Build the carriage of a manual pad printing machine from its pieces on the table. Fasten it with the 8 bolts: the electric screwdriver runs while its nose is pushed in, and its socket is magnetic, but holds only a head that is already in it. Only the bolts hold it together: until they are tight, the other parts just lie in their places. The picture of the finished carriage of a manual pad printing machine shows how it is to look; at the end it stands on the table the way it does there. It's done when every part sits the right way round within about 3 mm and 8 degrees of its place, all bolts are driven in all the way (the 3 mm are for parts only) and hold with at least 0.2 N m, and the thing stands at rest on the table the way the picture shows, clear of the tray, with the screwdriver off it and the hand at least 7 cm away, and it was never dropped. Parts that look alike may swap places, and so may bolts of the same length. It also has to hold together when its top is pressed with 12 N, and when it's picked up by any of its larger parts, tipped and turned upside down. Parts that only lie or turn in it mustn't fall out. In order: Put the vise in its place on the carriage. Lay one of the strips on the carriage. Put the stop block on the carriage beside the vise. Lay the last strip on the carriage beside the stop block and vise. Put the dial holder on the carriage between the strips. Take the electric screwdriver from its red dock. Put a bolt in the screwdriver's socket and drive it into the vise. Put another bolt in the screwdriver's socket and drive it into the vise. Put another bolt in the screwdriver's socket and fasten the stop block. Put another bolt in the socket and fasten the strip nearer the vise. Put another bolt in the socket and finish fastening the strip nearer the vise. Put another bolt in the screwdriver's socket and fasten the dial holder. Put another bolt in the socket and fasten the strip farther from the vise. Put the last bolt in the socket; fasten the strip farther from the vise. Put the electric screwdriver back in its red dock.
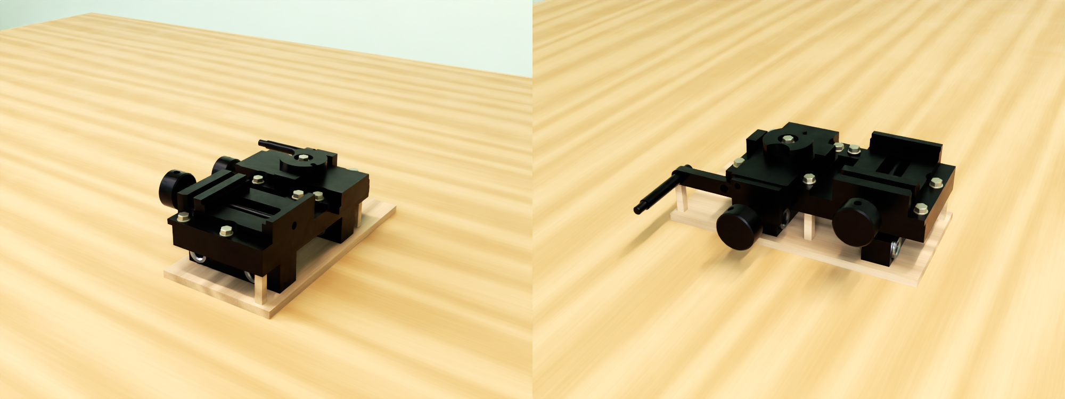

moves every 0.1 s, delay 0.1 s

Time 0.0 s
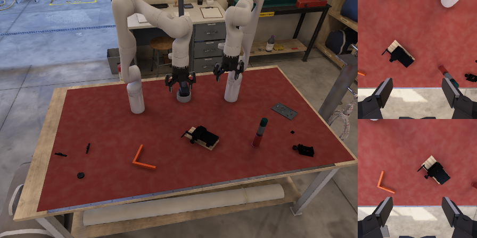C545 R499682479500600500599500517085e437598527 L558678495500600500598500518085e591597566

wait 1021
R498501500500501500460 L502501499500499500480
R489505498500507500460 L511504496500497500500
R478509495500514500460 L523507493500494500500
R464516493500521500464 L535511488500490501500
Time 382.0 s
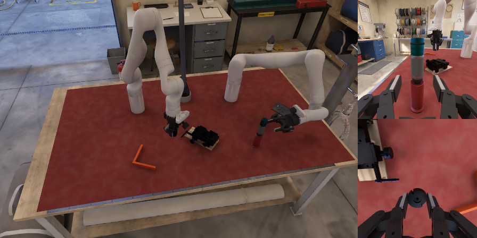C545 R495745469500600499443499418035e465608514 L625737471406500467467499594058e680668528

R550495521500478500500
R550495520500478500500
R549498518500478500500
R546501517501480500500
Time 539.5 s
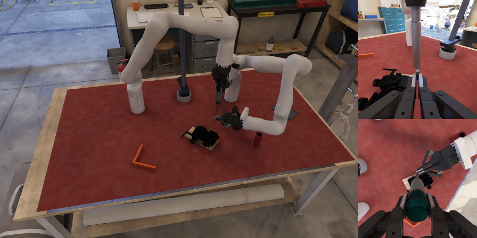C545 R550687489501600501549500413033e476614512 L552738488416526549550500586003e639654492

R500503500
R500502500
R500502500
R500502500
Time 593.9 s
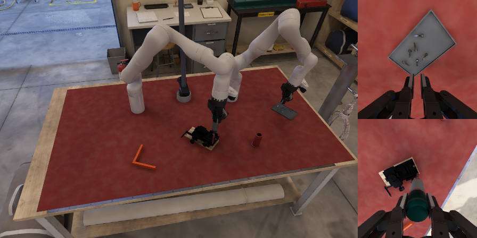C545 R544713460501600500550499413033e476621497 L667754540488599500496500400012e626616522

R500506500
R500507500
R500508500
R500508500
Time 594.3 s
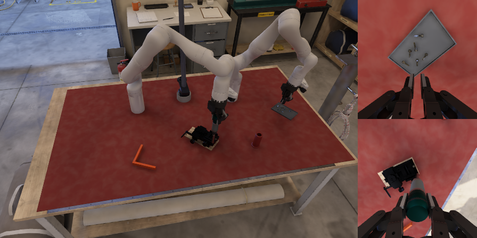C545 R545715460501600500550499413033e476621497 L667754540488599500496500400012e626616522

hold
R499508500
R499508500
R499508500
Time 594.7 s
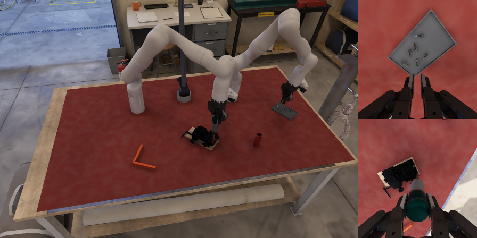C545 R544715460501600500550499413033e476621497 L667754540488599500496500400012e626616522

R500509500
hold
hold
R499509500
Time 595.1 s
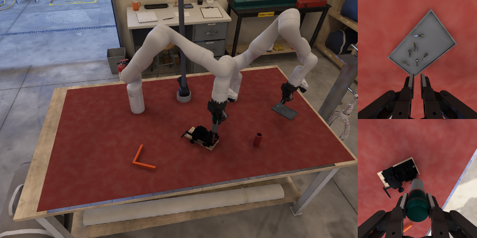C545 R545716460500600500550500413033e476622497 L667754540488599500496500400012e626616522

hold
R499509500
hold
R500509500
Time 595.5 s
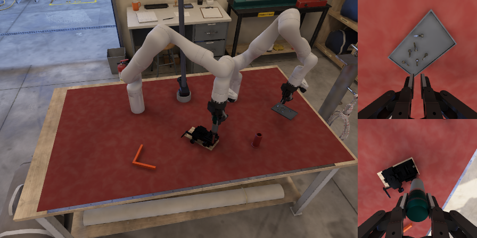C545 R545716460501600500550500413033e476622497 L667754540488599500496500400012e626616522

hold
R500510501
hold
R499509500
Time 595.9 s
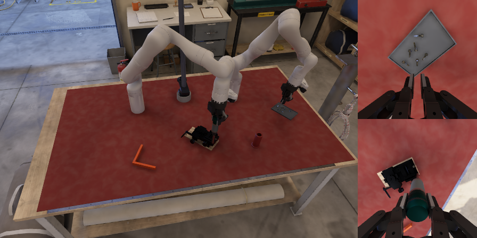C545 R545716460500600500550500413033e477622497 L667754540488599500496500400012e626616522

R499509500
hold
hold
R500509500
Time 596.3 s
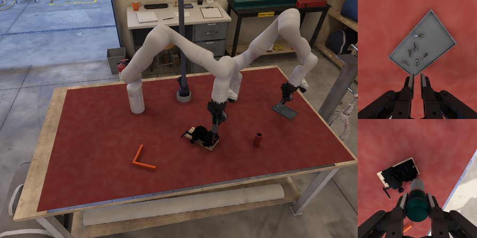C545 R545716460501600500550500413033e476622497 L667754540488599500496500400012e626616522

hold
R499509500
R499510501
hold
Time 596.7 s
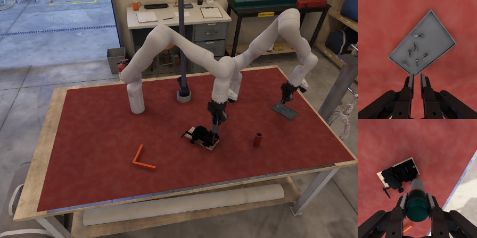C545 R545716460501600500550500413033e476622497 L667754540488599500496500400012e626616522

hold
hold
hold
hold
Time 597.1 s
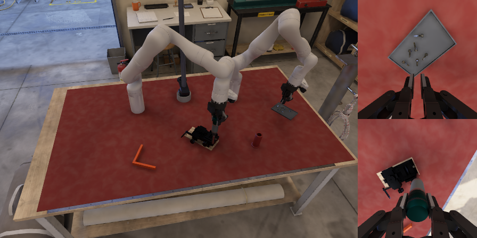C545 R545717460500600500550500413033e477622497 L667754540488599500496500400012e626616522

hold
R499509500
hold
hold
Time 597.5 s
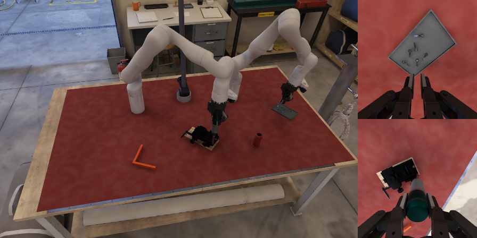C545 R545717460501600500550499413033e476622497 L667754540488599500496500400012e626616522

hold
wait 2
Re496503491
hold
hold
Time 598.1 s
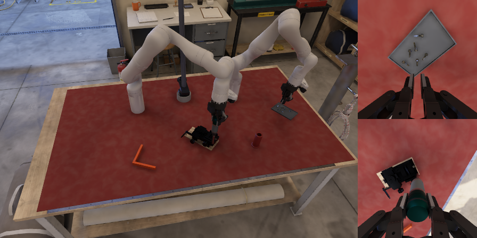C545 R545717460500600499550499413033e476622495 L667754540488599500496500400012e626616522

hold
hold
hold
hold
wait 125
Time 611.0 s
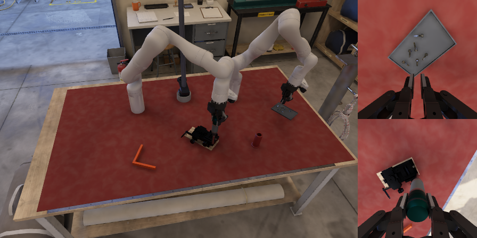C545 R545717460501600500550499413033e475622495 L667754540488599500496500400012e626616522

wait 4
L500501500
R499507500 L498510500
R499503500 L496522499500501500500e512511491
R499499500 L495530499
R500494500 L496531500
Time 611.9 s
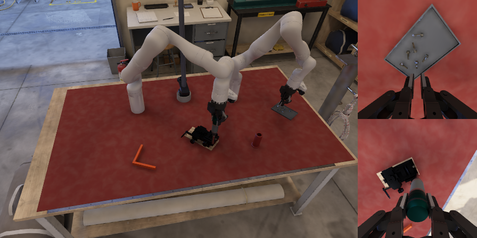C545 R544716460501600500550500413033e475622495 L666762539487599501495500400012e630620519

R500486501 L497523501
R500475501 L499513501
R500471501 L500505500
R499480500 L500503501
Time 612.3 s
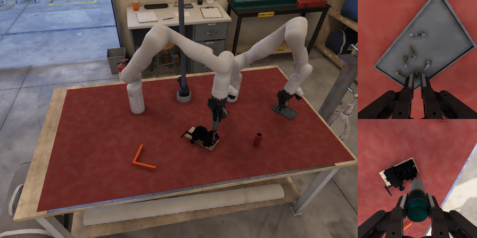C545 R544708460501600500550499413033e474621496 L665769540487599501495500400012e636624518

R499490500 L501502500
L500502500
L500501500
hold
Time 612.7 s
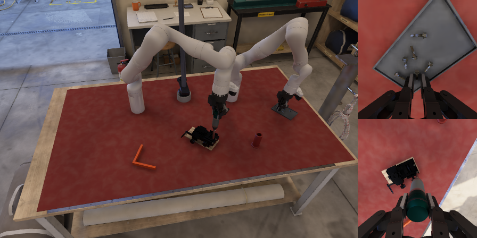C545 R544706460500600500550500413033e475621496 L665769540488599500495500400012e636624518

hold
L500501500500501500494
L500501500500501500494
L500501500500500500494
L500501500500500500494
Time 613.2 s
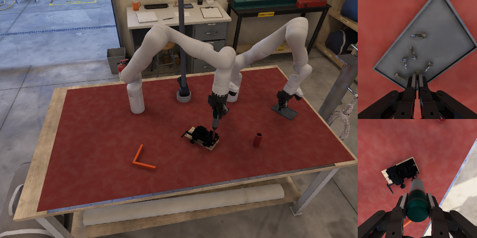C545 R544706460500600500550500413033e475621496 L665769540488599500494500400003e636624518

L500498500
hold
L501500500
L500495500
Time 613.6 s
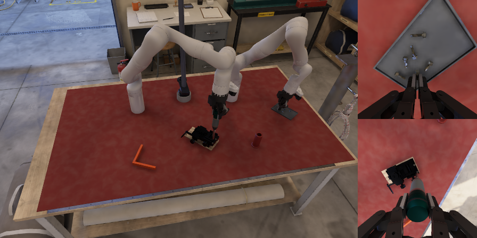C545 R544706460500600500550500413033e475621496 L665769540488599500494500400003e636624518

L500486500
L500479499
L500480500
L500486499
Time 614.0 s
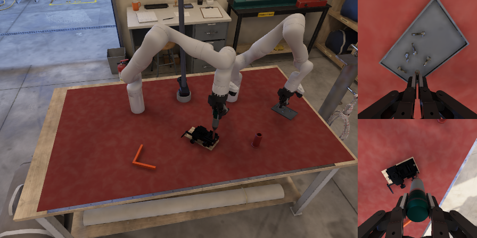C545 R544706460500600500550500413033e475621496 L665762540488599500494499400003e630619521

hold
hold
hold
hold
hold
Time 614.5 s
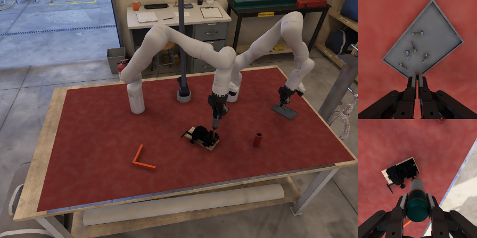C545 R544706460500600500550500413033e475621496 L665761540488599500494500400003e629619521

hold
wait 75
R501495506 L496495498500504501500
R502490514 L491488495500509503500
R503482525 L482485489500519506500e483494497
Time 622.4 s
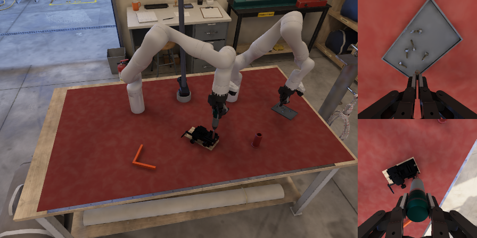C545 R545704463501600500550500413033e474620498 L664758539486599501488499401003e627617521

R503476531 L471489484500529510500
R503474536 L464493480500534512500
R502474537 L462495480499535513500
R502474537 L463495479497535514500
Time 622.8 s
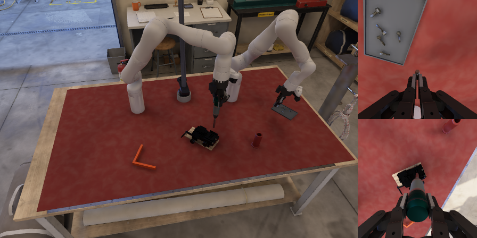C545 R546694477501600500550499413033e472615506 L650755531473596510445493417003e621616520

R503473535 L463494480495535516500
R503480526 L462494480494534516500
R502492513 L461495480493533517500
R501500504 L462495480491532518500
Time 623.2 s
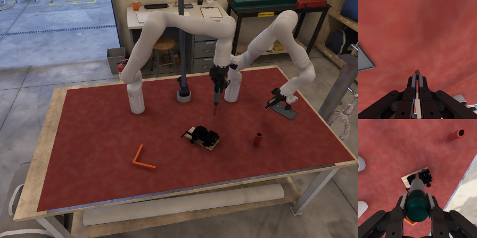C545 R547686488501600499550499413033e472612511 L633752523460589520415472455003e620617518

R501500503 L463495481490531519500
L464494479489530519500e506509491
R500499501 L463493478488529520500
L463493478487528521500
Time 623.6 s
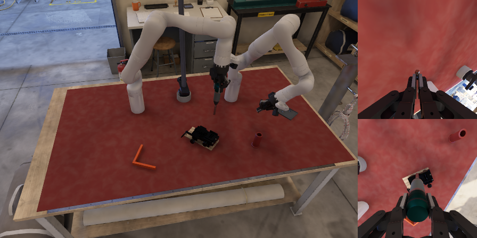C545 R547687489501600500550500413033e472612511 L617749514447580528417445501003e622620515

L464494479486527522500
L464494480485526522500
L464494480484525523500
L464494480483524523500
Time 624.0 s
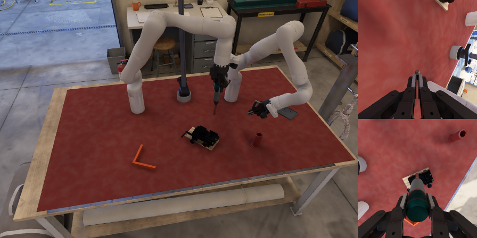C545 R547687489501600500550500413033e472612511 L602746506436568536447427543003e626625510

L464494480482522524500e512519486
L463494479481521524500
L463494479480520525500
L464493480480519525500
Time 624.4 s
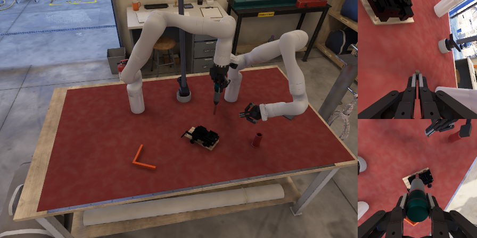C545 R547687489501600500550500413033e472612511 L586743497427555542492433574003e631633504

L464493480480518526500
L464493480479516526500
L464493480478515527500
L463493480477513527500
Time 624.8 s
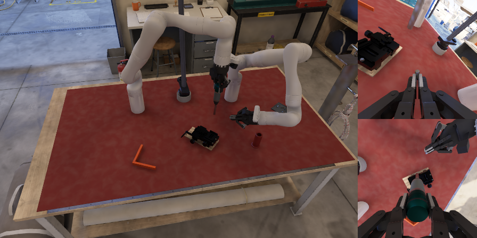C545 R547687489501600500550500413033e472612511 L571740489420539547533464587003e638645497

L459494482478512526500
L462496491483508520500e501524485
L467498502490504512500
L475499507
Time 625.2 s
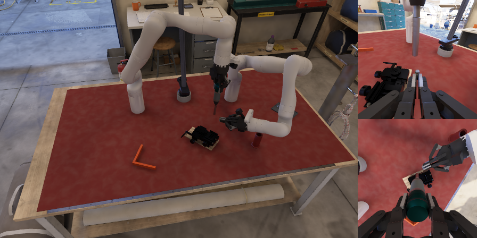C545 R547687489501600500550500413033e472612511 L555738485417526549551498586003e639655491

L481500509
L490500506500499500500
L496500503
hold
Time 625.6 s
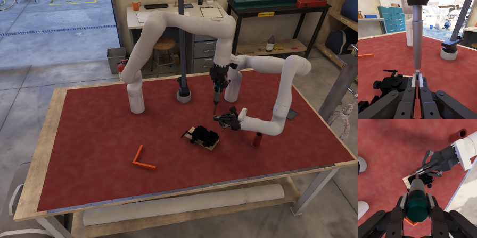C545 R547687489501600500550500413033e472612511 L549738488416526549550499586003e638655491

L501499500
hold
L501500500
hold
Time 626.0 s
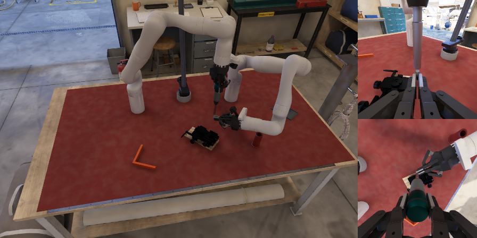C545 R547687489501600500550500413033e472612511 L550738488417526549550499587003e638655491

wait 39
R500501500
R500503500
R500504500
R500503500
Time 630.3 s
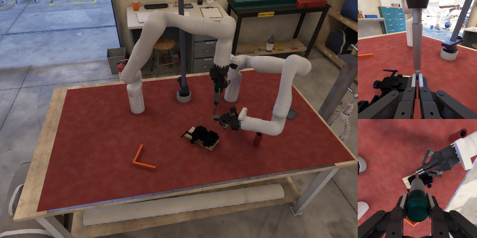C545 R547688489501600500550500413033e472612511 L550738488417526549550499586003e638655491

R500502500
R500502500
R500503500
R500503500
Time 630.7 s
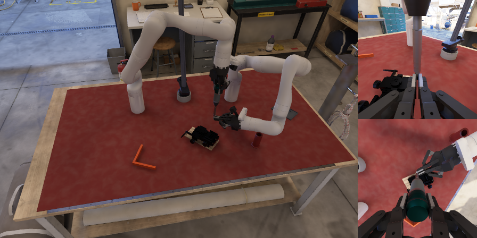C545 R547689489501600500550500413033e472612511 L550738488417526549550499587003e638655491

R500505500
R500508500
R500508500
hold
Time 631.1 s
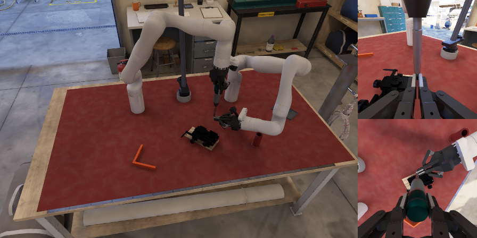C545 R547690489501600500550499413033e472612511 L550739488417526549550499587003e637655491

hold
hold
hold
hold
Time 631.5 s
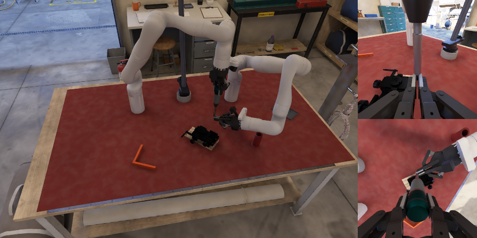C545 R547691489501600500550500413033e472612511 L550738488417526549550499587003e637654491

hold
hold
hold
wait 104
L500499500500500500514
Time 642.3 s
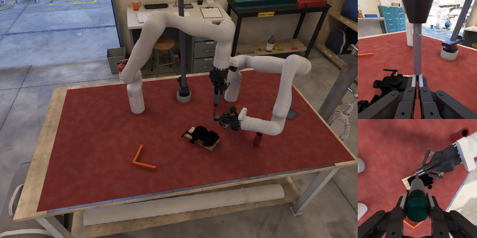C545 R547691489501600500550500413033e472612511 L550738488417526549550499587003e637654491

R500501500 L500499500500500500506
hold
R500499500
L501501499
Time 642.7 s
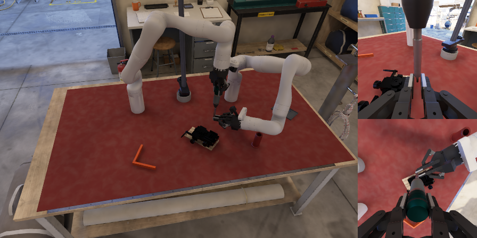C545 R547691489500600500550500413033e472612511 L549738488417526549550499586012e637654491

L504502497
L509502495
L516501491
R498501497 L524501490502499498500
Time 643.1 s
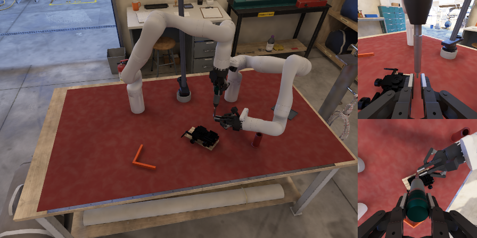C545 R547691489500600500550500413033e472612511 L553738486417526549550499587012e639655492

R493508491 L536501494508497491500
R486516484 L546502501514494483500
R481525478 L548502509518490477500e495470516
R481529478 L544504517520488474500
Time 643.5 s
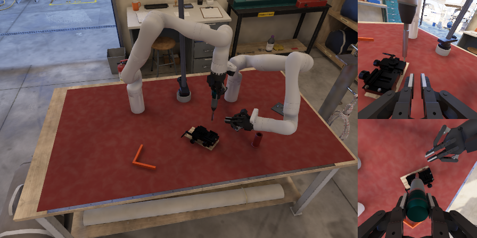C545 R542698483501600500550499413033e468611509 L571739485419536547539474588012e640648496

R487527486 L541503522521486474500
R494519495 L541503523521485473500
R499511500 L541502523520483473500
R499507499 L541502522519482474500
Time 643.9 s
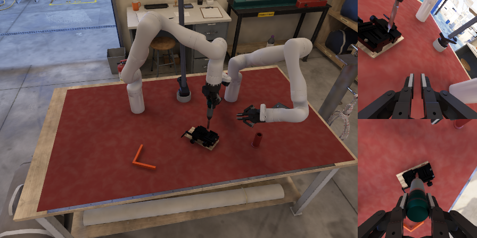C545 R539707479501600500550500413033e467612507 L588741494426553542502439579012e635634505

R500504500 L543502521518481475500
R500503500 L544503520517480475500e483478515
R500502501 L543503519516478475500
L543504521516477476500
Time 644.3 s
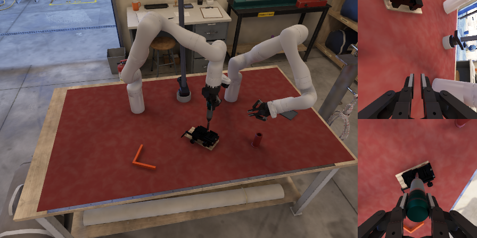C545 R539709480500600500550500413033e467612506 L607742503436568536456429555012e629625512

L543506522515476477500
R500499500 L543507522513475477500
L542507522512473477500
L541507521511472478500
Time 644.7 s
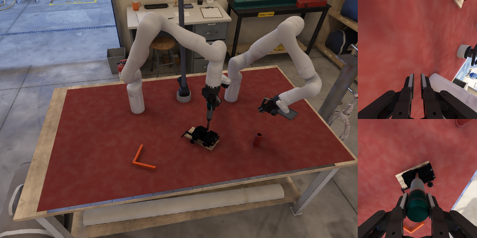C545 R539709480501600500550500413033e467612506 L625745512448581529420443517012e626619518

L541507521510472479500
L541507521509471480500e491493506
L541509521507470480500
L541509521506469481500
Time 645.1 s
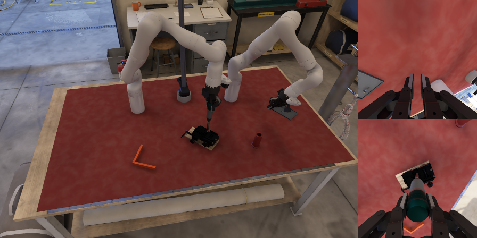C545 R539709480501600500550500413033e467612506 L643748521463590521409468473012e623616521

L541508521505468482500
L541507520503468482500
L540508520502468483500
L539508519501469485500
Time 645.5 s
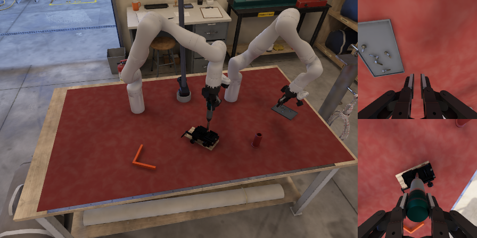C545 R539709480501600500550500413033e467612506 L661752529479597511428492431012e624615523

L532507517500474488500e506502500
L523505512499481491500
L511503506499490495500
hold
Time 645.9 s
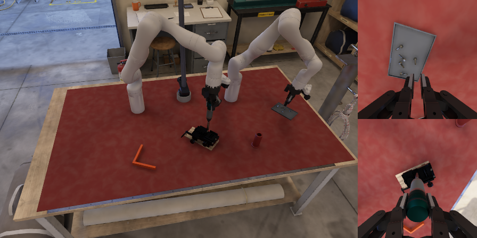C545 R539709480501600500550500413033e467612507 L671754534488599506450499413012e627616523

hold
hold
hold
hold
L500500500
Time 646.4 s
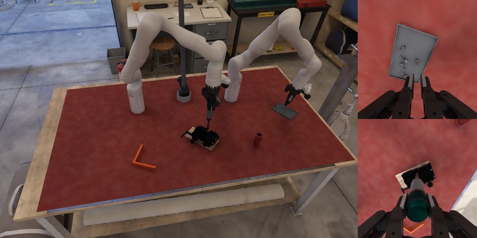C545 R539709480500600500550500413033e467612506 L671754534489599506450499413012e626616524

hold
hold
hold
hold
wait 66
